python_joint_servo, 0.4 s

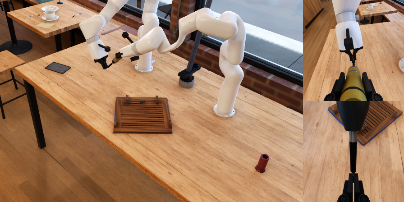R joints -35 -8 14 140 34 68 -135, 402 -346 155, -5 55 -83, 100 8 0, 2. L joints 37 8 18 116 75 26 76, 390 -205 280, 3 -82 -57, -99 4 -11, 33. Camera 1456 942 1137, -61 -52 -60, -68 73 6
right.servo_j([-0.610, -0.142, 0.238, 2.452, 0.599, 1.186, -2.364])
right.gripper.move(0.002)
left.servo_j([0.647, 0.144, 0.316, 2.019, 1.314, 0.448, 1.329])
left.gripper.move(0.033)

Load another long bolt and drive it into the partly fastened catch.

right.servo_j([-0.606, -0.155, 0.239, 2.452, 0.602, 1.198, -2.355])
right.gripper.move(0.000)
left.servo_j([0.646, 0.142, 0.316, 2.019, 1.319, 0.449, 1.324])
left.gripper.move(0.000)
